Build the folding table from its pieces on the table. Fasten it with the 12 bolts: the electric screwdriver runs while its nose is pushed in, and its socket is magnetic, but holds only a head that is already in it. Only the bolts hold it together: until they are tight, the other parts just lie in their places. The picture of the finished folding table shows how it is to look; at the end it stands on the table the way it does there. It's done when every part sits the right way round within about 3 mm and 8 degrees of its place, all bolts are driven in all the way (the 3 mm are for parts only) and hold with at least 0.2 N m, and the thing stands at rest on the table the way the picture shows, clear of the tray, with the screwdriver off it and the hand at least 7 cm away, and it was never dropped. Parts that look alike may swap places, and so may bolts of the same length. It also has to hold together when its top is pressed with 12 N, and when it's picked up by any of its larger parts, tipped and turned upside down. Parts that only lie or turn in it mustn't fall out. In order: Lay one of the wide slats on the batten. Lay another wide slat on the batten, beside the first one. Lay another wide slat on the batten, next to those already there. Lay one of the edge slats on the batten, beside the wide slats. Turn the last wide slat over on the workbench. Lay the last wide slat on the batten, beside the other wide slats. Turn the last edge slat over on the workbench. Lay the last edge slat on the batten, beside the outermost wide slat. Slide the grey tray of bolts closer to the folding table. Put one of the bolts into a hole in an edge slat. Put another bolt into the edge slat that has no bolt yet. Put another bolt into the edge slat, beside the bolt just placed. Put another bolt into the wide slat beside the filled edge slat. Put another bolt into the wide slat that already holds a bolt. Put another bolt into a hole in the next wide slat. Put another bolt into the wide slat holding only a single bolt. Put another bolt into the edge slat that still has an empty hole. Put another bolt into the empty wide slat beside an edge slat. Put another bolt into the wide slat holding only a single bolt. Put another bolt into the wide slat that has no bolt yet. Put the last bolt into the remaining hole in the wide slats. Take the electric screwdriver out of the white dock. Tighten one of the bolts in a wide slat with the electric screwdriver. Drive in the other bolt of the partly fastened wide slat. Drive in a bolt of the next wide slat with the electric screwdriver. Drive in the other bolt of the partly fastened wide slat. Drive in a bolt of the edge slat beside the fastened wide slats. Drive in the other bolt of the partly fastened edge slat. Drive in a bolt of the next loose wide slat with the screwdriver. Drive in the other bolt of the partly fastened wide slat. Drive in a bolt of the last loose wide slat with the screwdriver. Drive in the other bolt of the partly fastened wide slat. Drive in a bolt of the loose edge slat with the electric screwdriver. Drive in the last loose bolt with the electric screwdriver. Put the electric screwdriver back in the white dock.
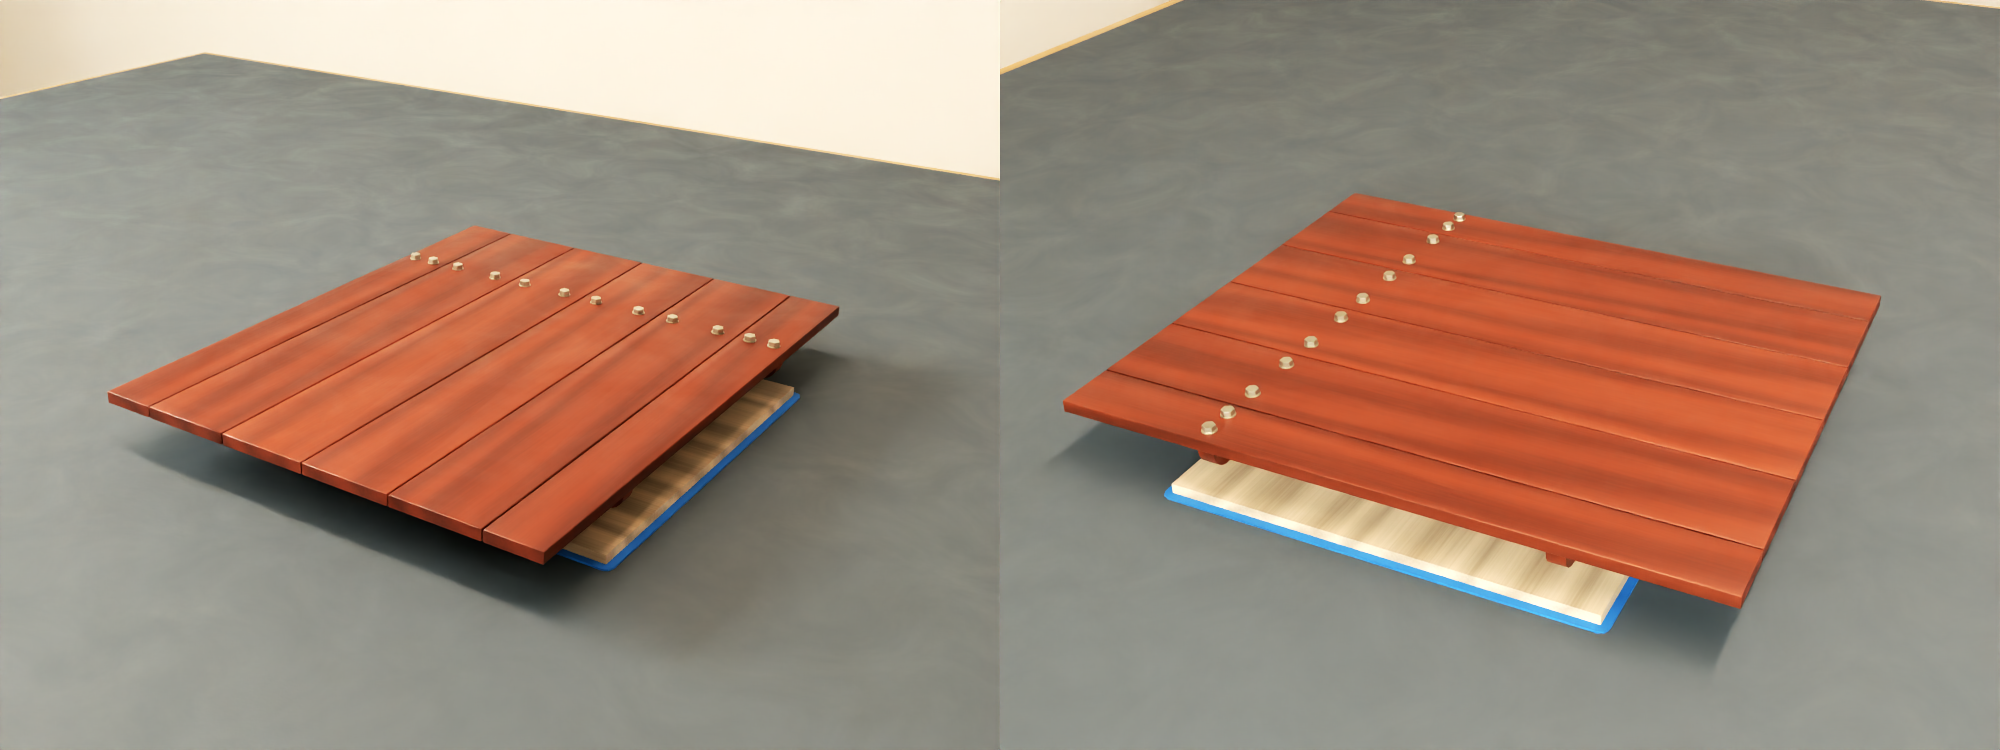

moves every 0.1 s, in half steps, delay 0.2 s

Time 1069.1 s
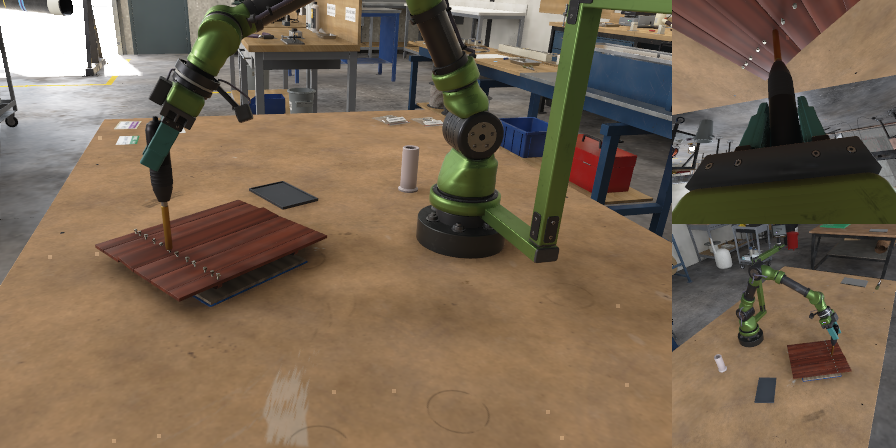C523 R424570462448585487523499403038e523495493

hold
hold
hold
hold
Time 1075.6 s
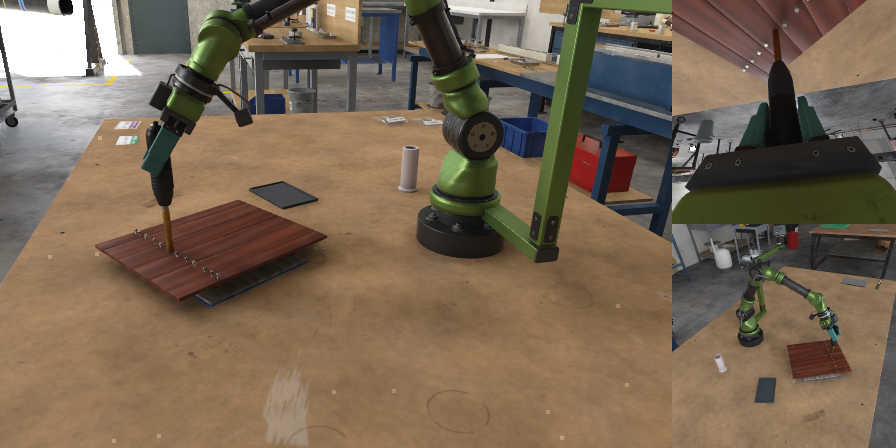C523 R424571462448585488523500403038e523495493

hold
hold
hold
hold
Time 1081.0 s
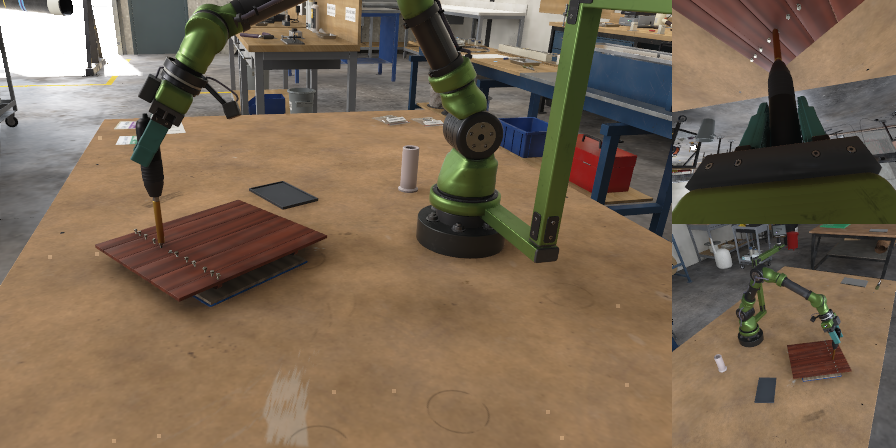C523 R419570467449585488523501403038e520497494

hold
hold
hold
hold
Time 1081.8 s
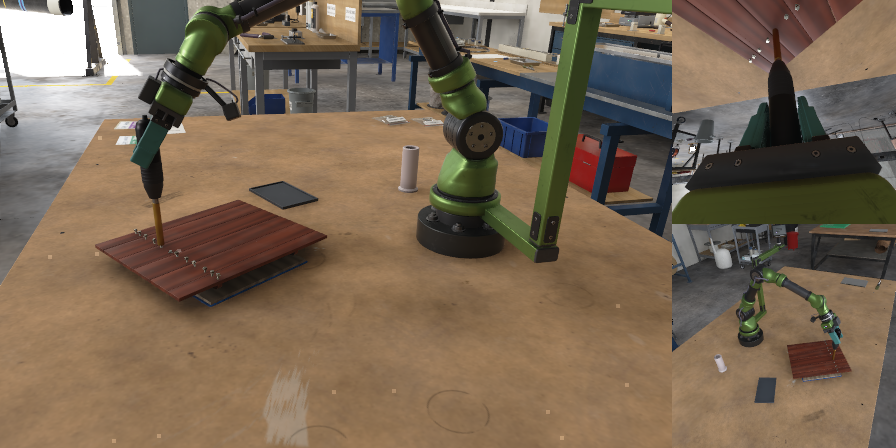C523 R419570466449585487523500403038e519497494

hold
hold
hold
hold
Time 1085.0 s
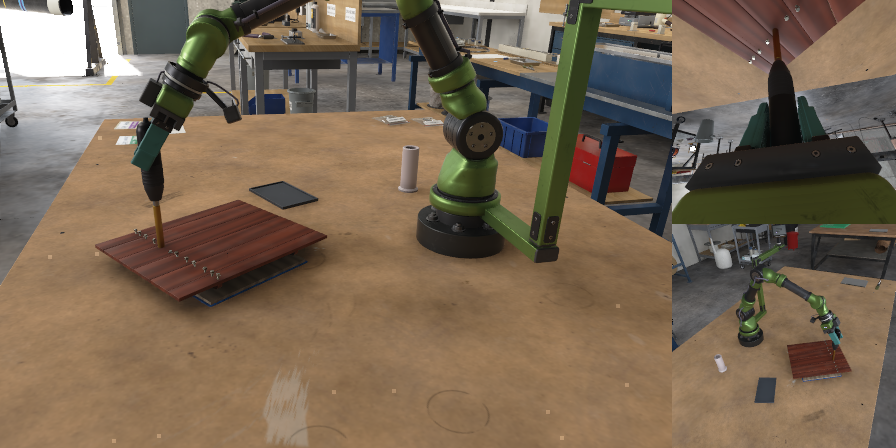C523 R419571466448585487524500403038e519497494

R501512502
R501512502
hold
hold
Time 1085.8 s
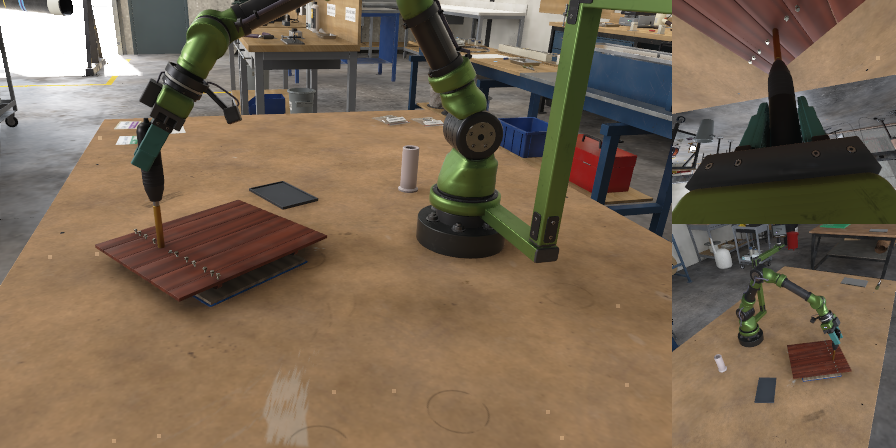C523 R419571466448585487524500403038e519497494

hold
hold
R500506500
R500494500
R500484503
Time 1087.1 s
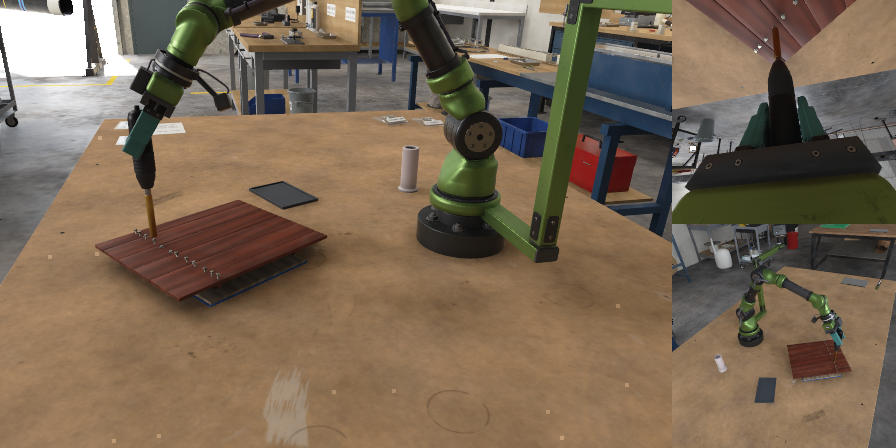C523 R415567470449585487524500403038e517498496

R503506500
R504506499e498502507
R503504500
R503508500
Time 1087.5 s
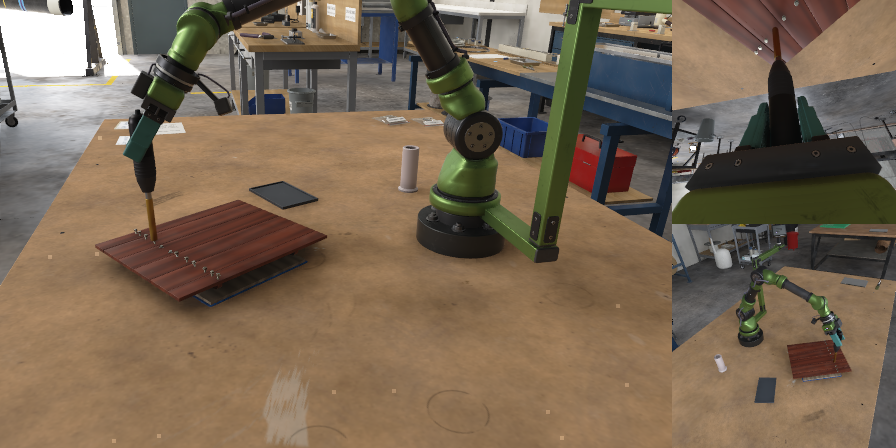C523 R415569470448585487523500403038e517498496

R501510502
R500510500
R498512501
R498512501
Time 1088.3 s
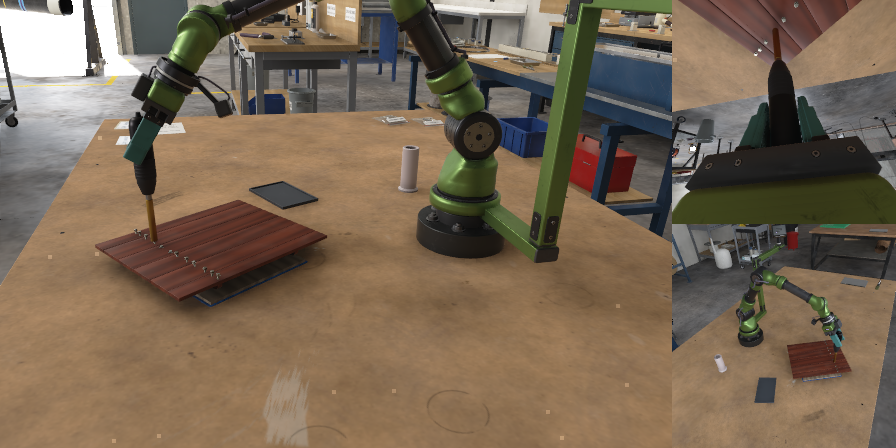C523 R415570470449585487523499403038e516498497

hold
hold
hold
hold
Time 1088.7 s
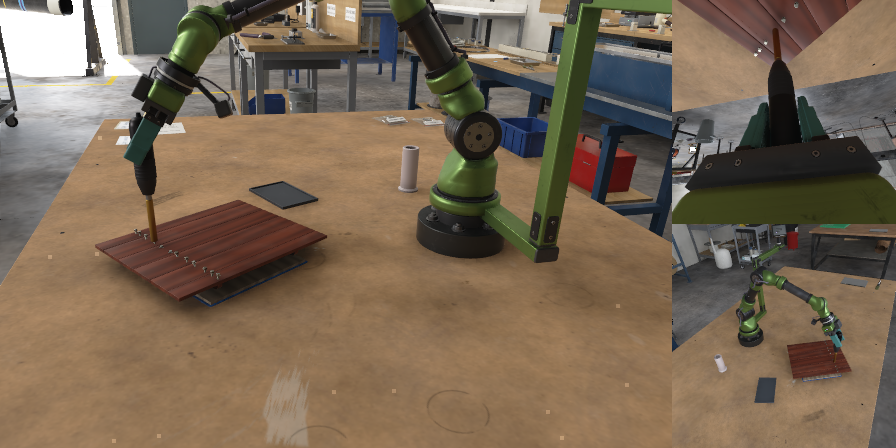C523 R415570470449585487523499403038e516498497

hold
R500512500
hold
hold
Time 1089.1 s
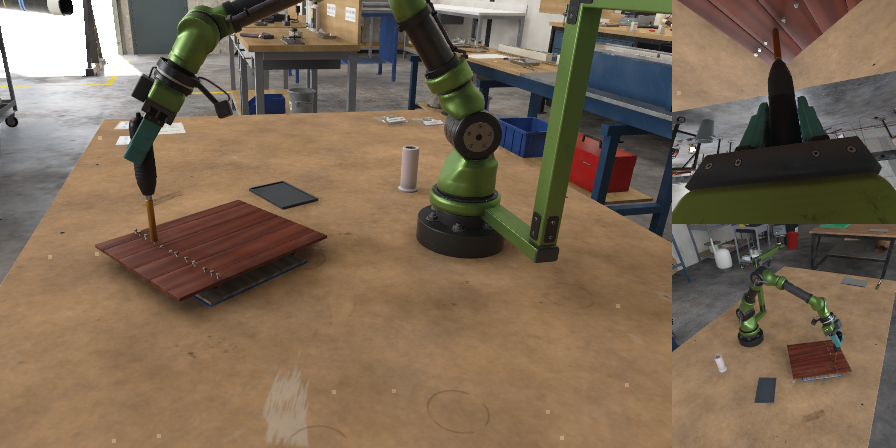C523 R415570470449585487523499403038e516498497

hold
hold
hold
hold
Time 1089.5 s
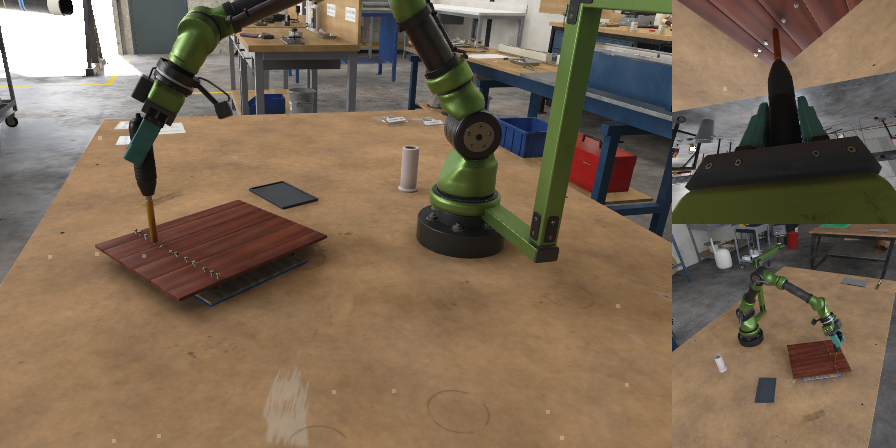C523 R415570470449585487523499403038e516499497

R498512501
hold
hold
R501510502
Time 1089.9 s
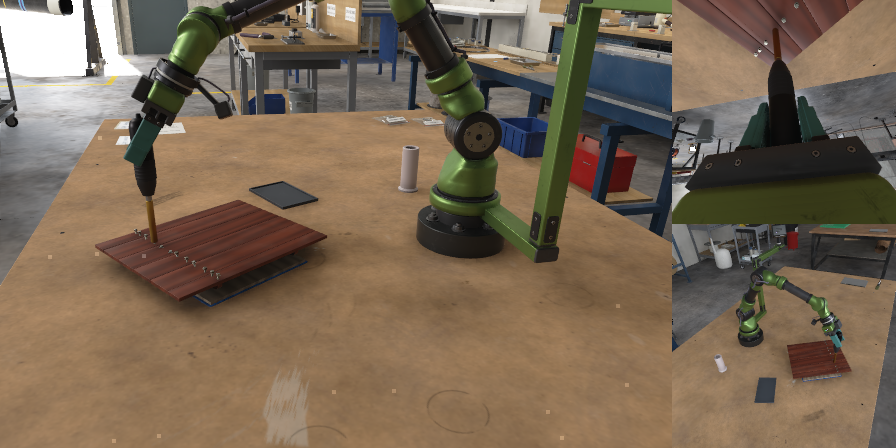C523 R415570470449585487524499403038e516499497

hold
hold
hold
hold
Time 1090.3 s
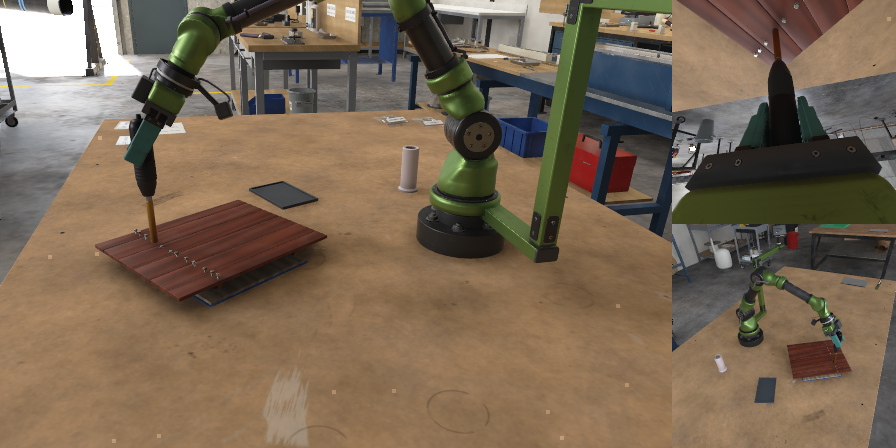C523 R415571470448585487524499403038e516499497

hold
hold
hold
R501512502
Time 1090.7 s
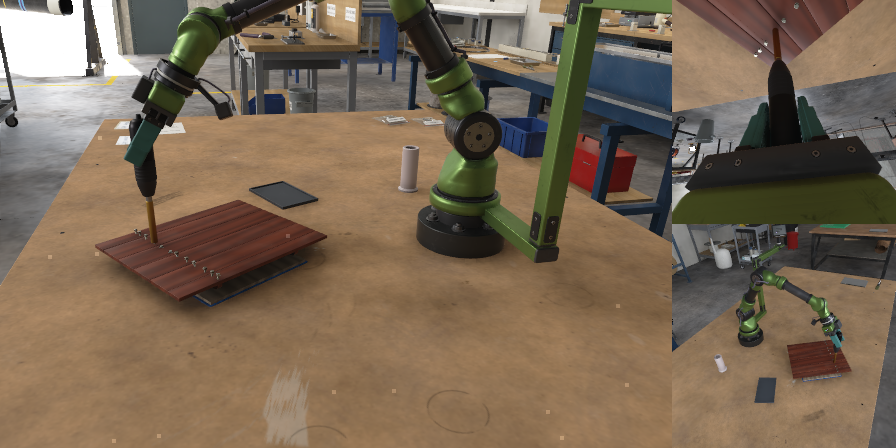C523 R415571470448585487524499403038e516499497

hold
R500510503
hold
R498510501
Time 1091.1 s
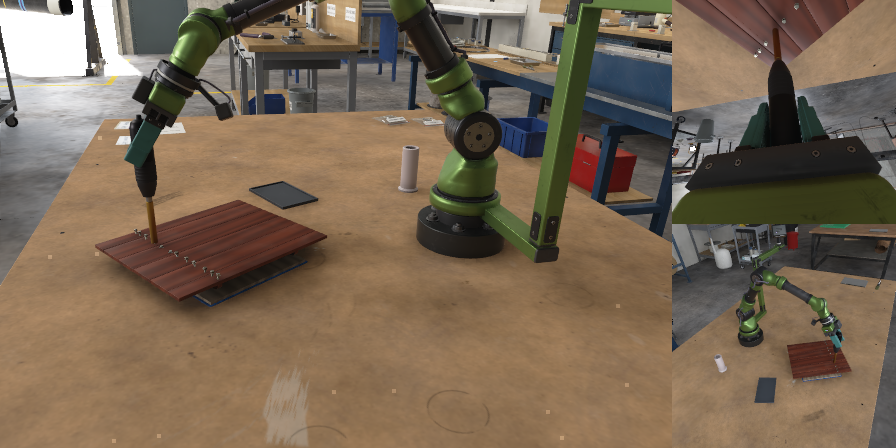C523 R415571470448585487524499403038e516498497

hold
R500512500
hold
R501510502
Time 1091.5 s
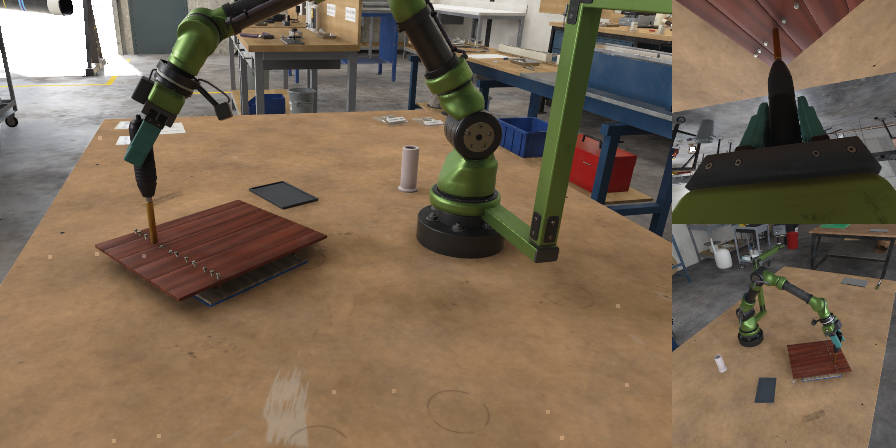C523 R415571470449585487524499403038e516499497

R501510502
hold
hold
hold
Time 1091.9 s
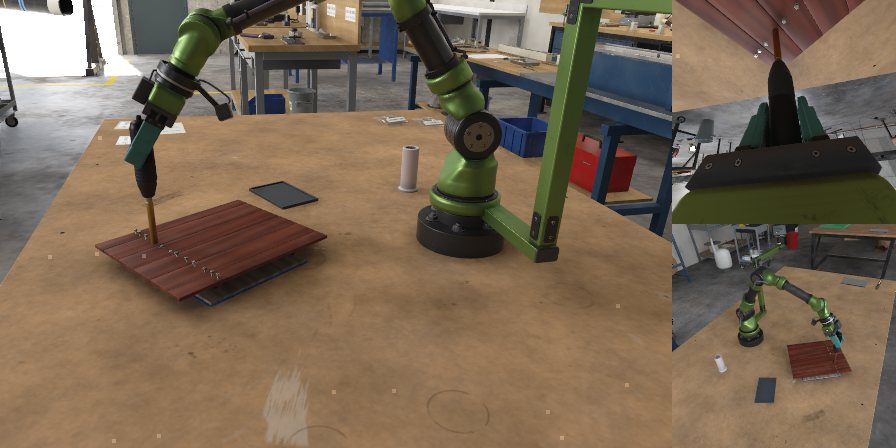C523 R415571470448585487524499403038e516499497

R498510501502502499500
hold
hold
hold
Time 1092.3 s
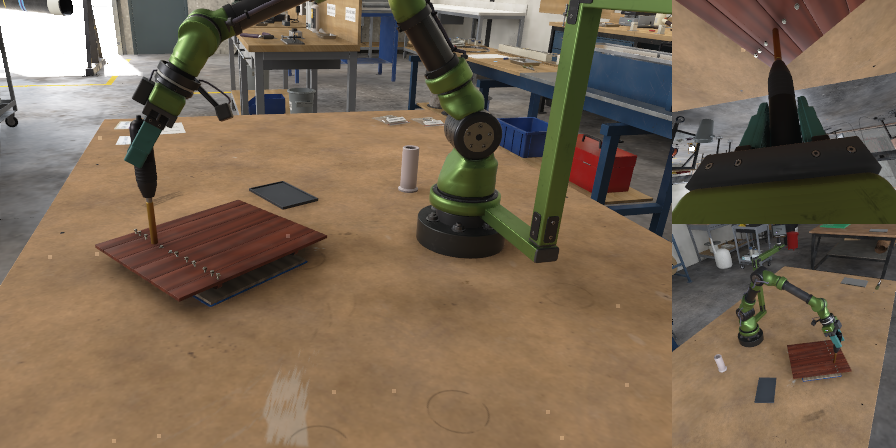C523 R415571470448585487524500403038e516499497

hold
hold
hold
hold
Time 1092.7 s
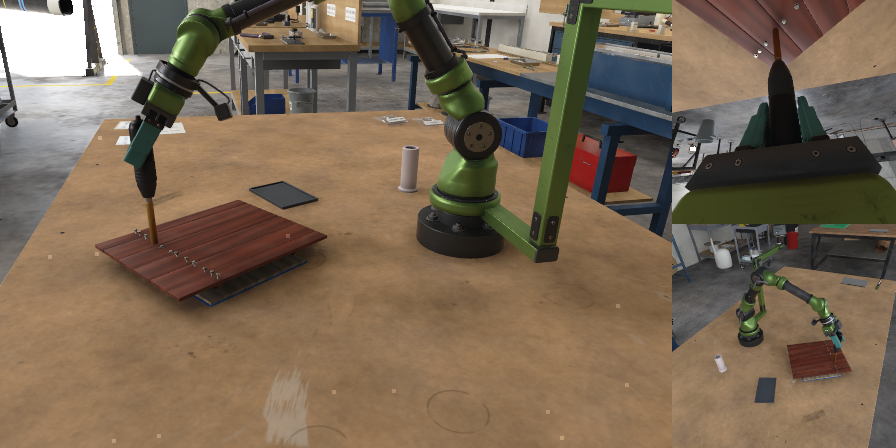C523 R415571470449585487523500403038e516499497

hold
hold
hold
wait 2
R501508502
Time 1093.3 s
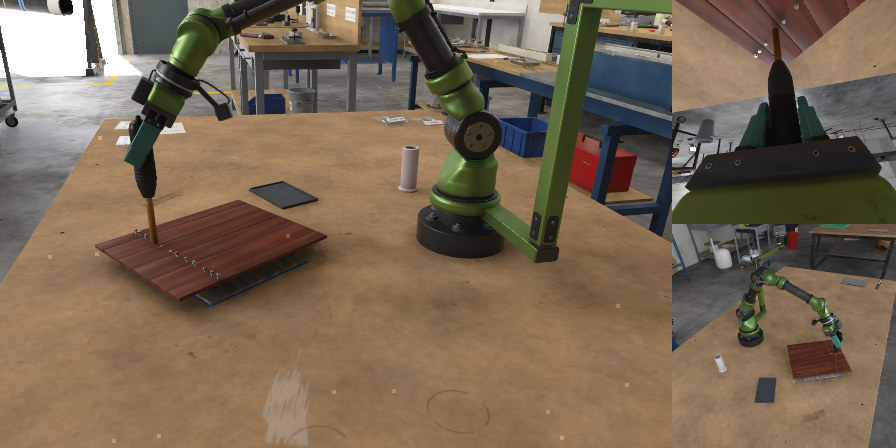C523 R415571470449585487523500403038e516499497

R501498502
R501488502
R500480503
R497470505
R485476513
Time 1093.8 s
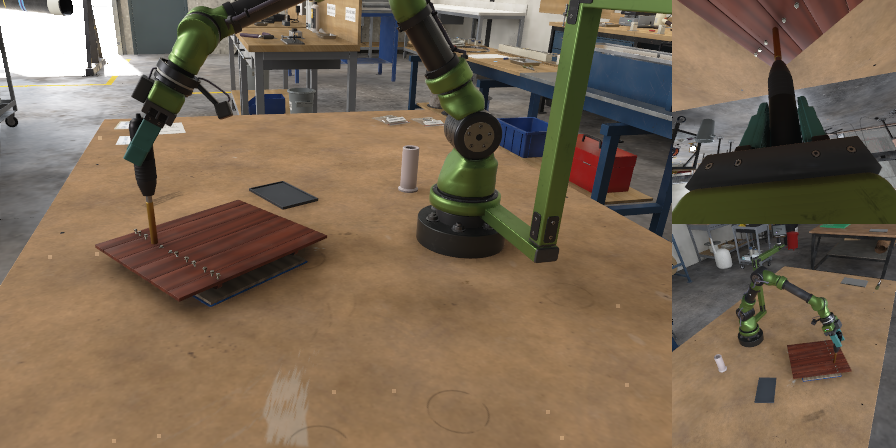C523 R415570470448585487523500403038e516498497

R474488522
R477500522
R486504514
R494506505
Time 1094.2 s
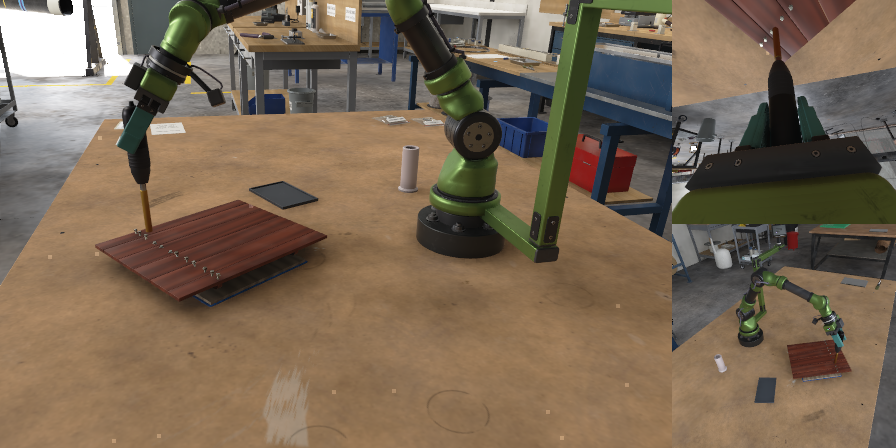C523 R411566474449585488523500403038e515499497

R498504501
R500504500
R501504502
R501506502
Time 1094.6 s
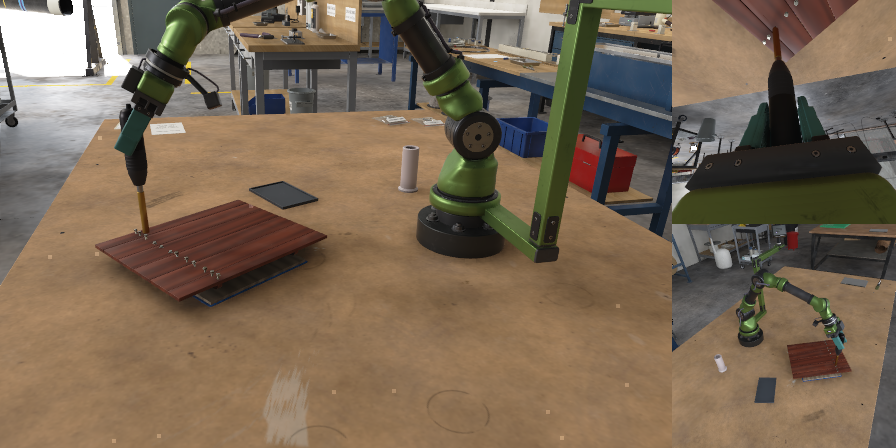C523 R410568475449585488523500403038e513501498

R500506500
R501506502
R501510502
R500512500
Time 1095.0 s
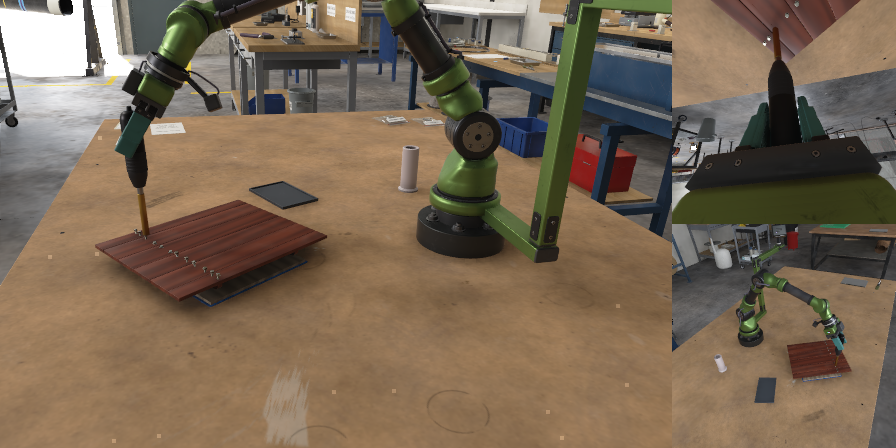C523 R410569475449585488523500403038e513501498

R500514500
R500514500
R500514500
hold
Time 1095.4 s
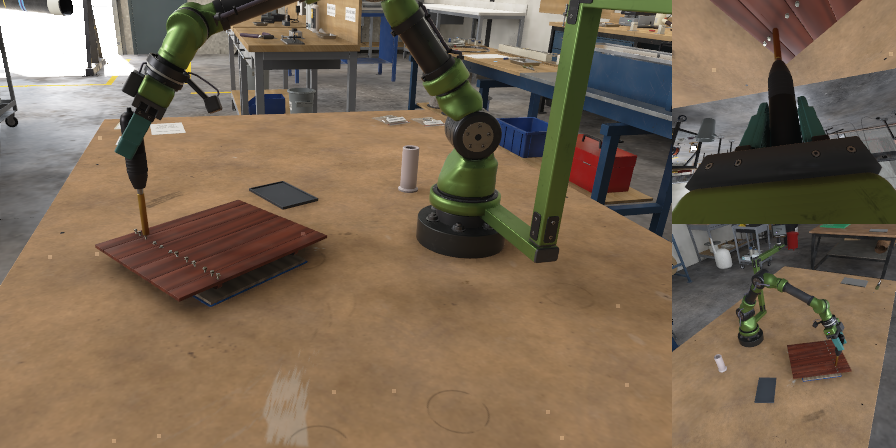C523 R410569475449585488523500403038e513501498

R500514500
hold
hold
hold
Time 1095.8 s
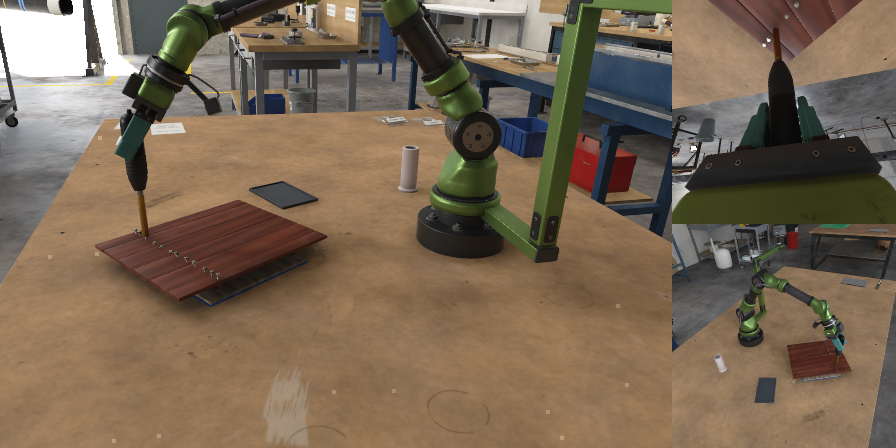C523 R410570475448585488523500403038e513501498

hold
hold
hold
hold
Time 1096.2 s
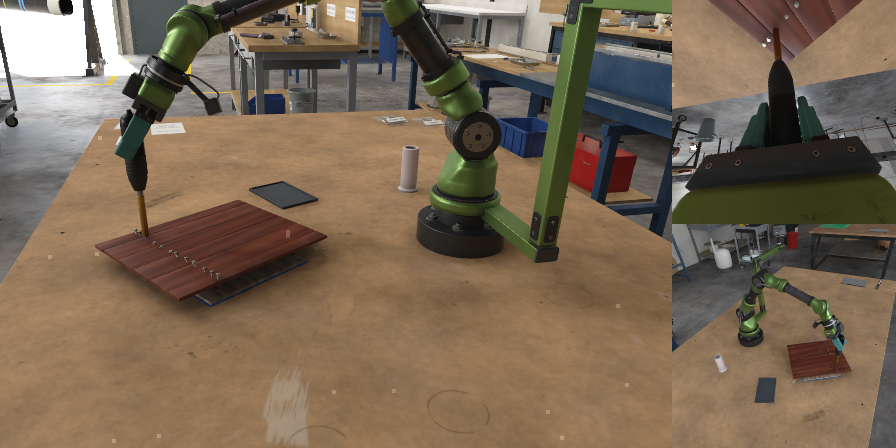C523 R410570475448585488523500403038e513501498

R500512503
hold
hold
R502510499
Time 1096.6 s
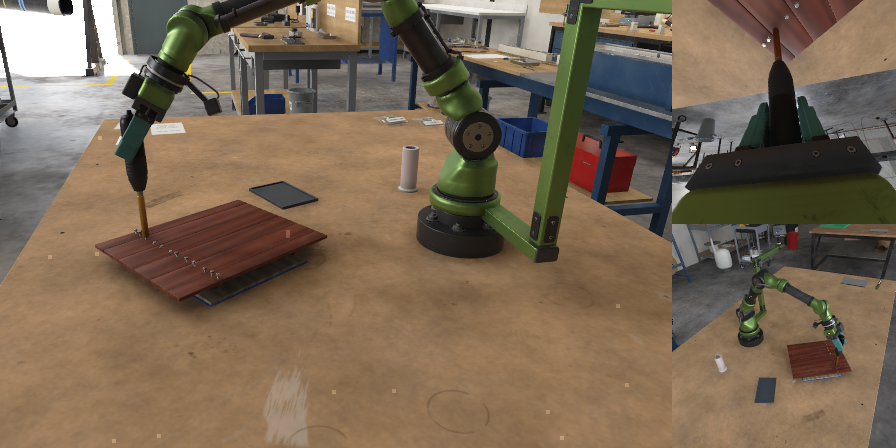C523 R410570475448585487523500403038e513501498

hold
hold
hold
R501512502
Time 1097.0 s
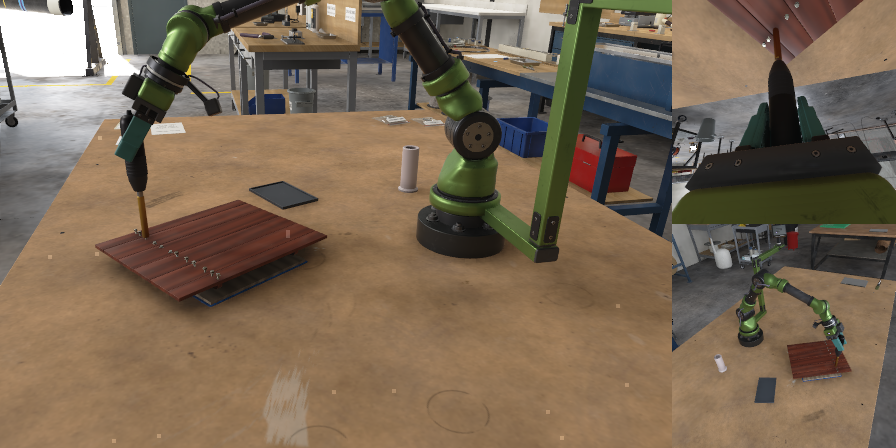C523 R410570475448585488523500403038e513501498

hold
hold
hold
hold
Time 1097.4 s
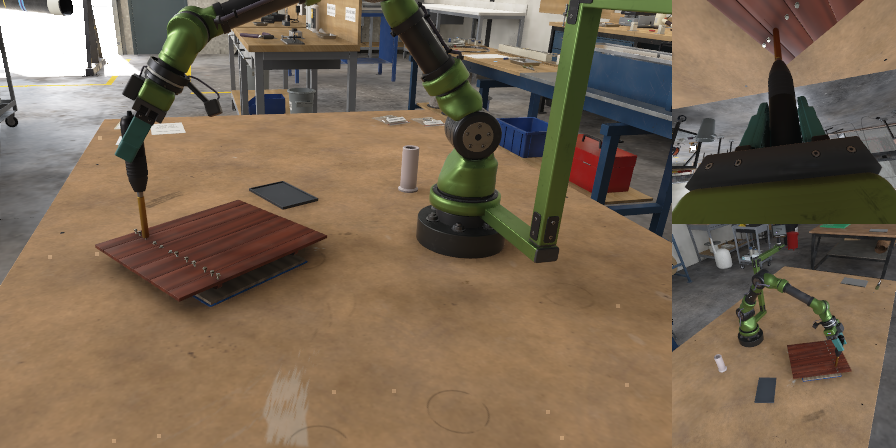C523 R410570475448585487523500403038e513501498

hold
hold
hold
R501510502
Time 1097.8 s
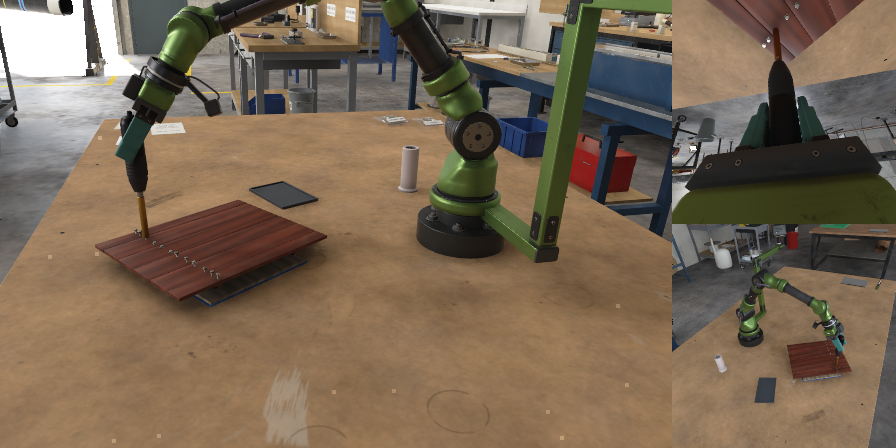C523 R410570475448585487523500403038e513501498

R501512502
hold
hold
hold
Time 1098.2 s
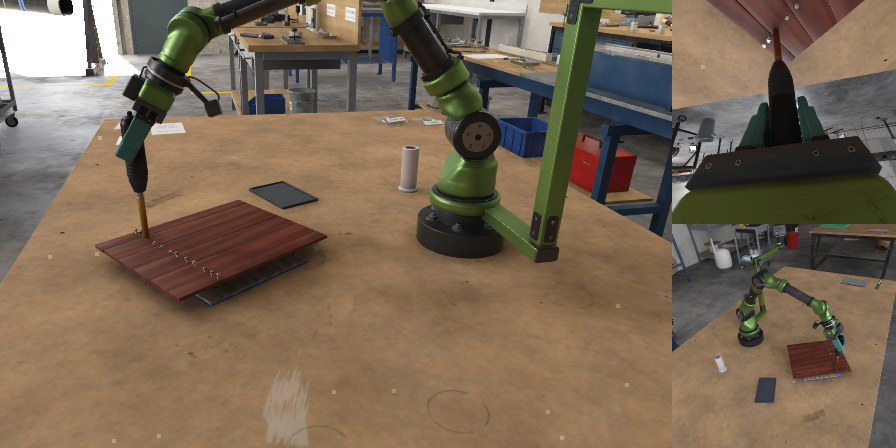C523 R410571475448585487523500403038e513501498

R501512502
hold
hold
hold
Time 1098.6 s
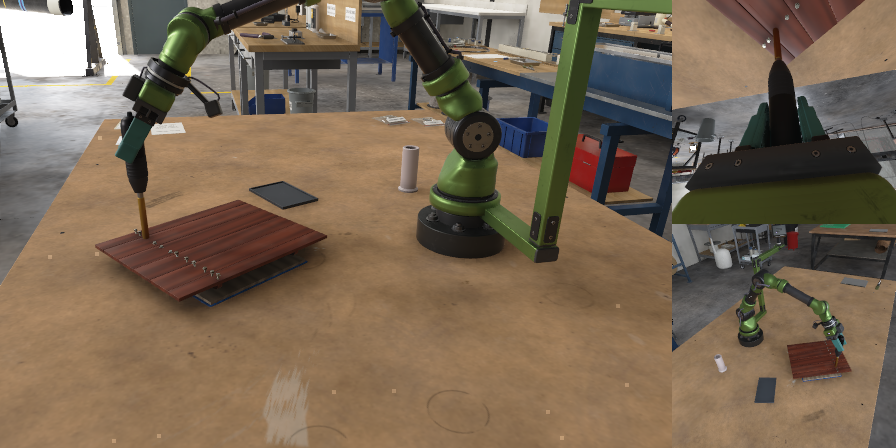C523 R410571475448585487523500403038e513501498

hold
hold
R500512503
hold
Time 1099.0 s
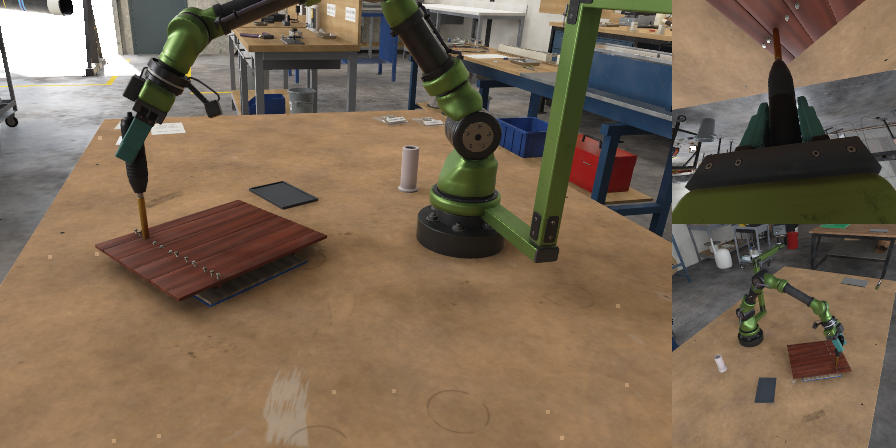C523 R410571475448585487523500403038e513501498

hold
R501510502
hold
hold
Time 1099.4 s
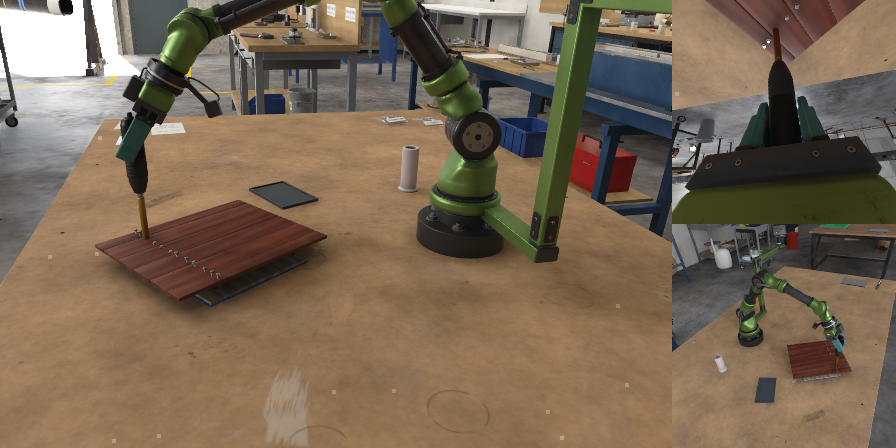C523 R410571475448585487524500403038e512501499

hold
hold
hold
hold
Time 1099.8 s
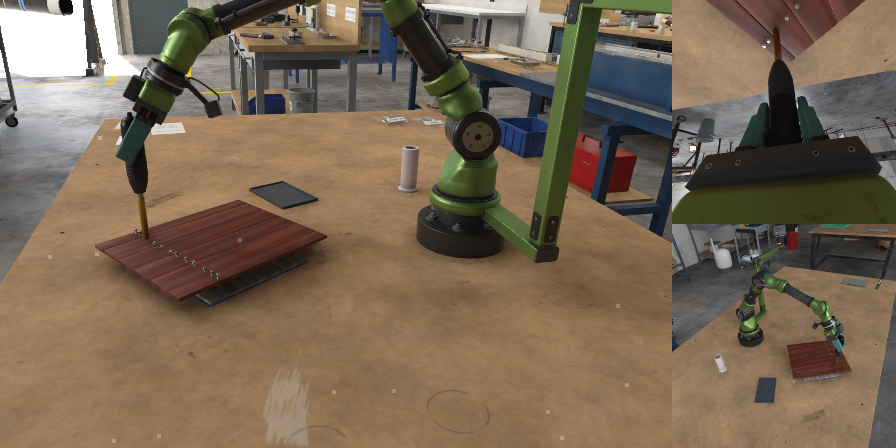C523 R410571475448585487523500403038e513501498

hold
hold
hold
hold
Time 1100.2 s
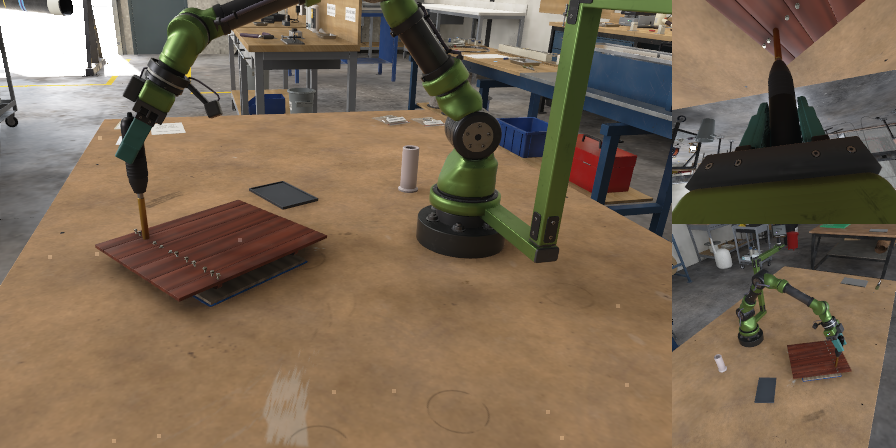C523 R410571475448585487523500403038e513501498

hold
hold
hold
hold
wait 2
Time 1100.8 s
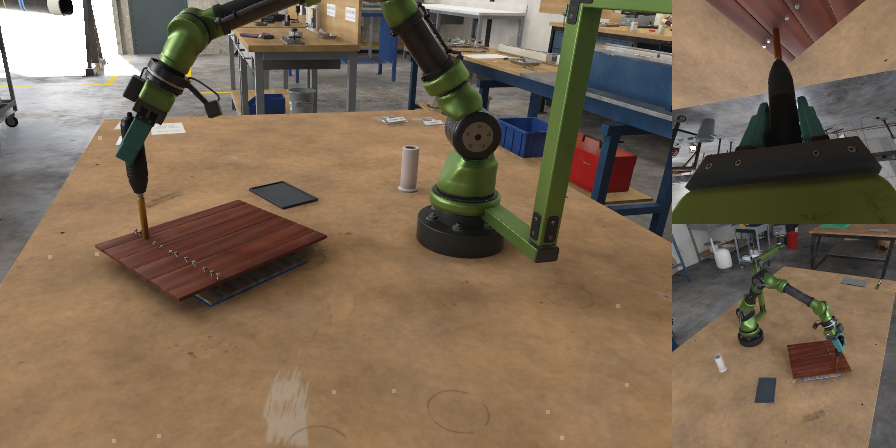C523 R410571475448585487523500403038e513501498

hold
hold
hold
hold
hold
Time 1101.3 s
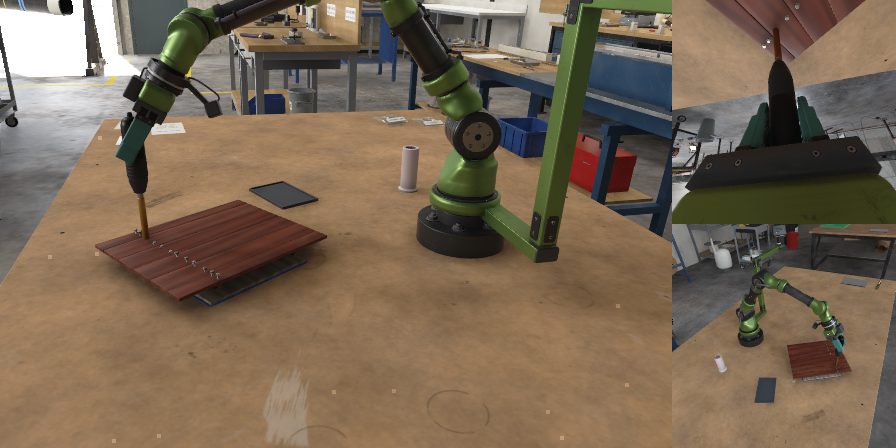C523 R410571475448585487523500403038e513501498

hold
hold
hold
hold
hold
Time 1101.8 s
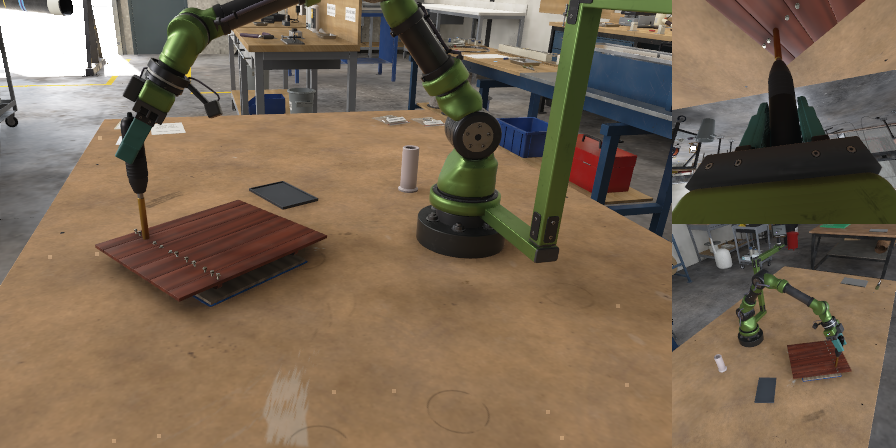C523 R410571475448585487523500403038e513501498

hold
hold
hold
hold
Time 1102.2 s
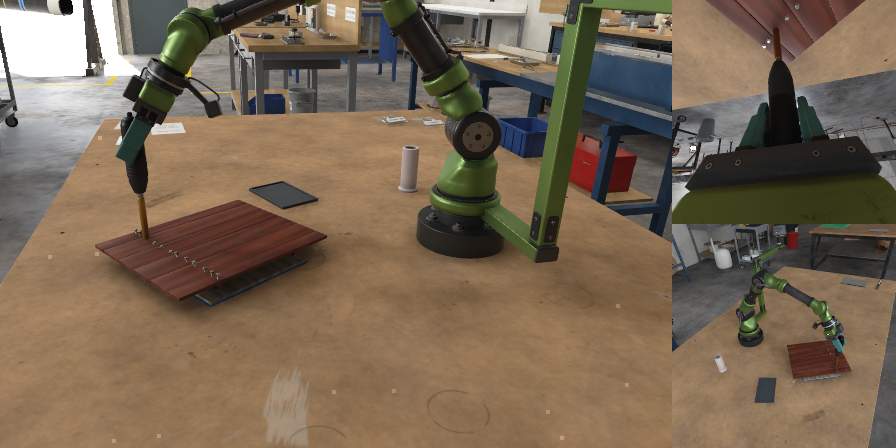C523 R410571475448585487523500403038e513501498

hold
hold
hold
hold
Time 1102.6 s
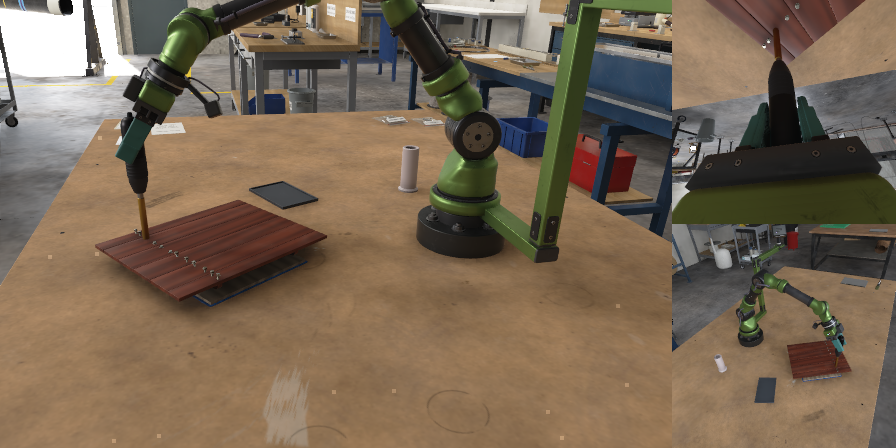C523 R410571475448585487523500403038e513501498

hold
hold
hold
hold
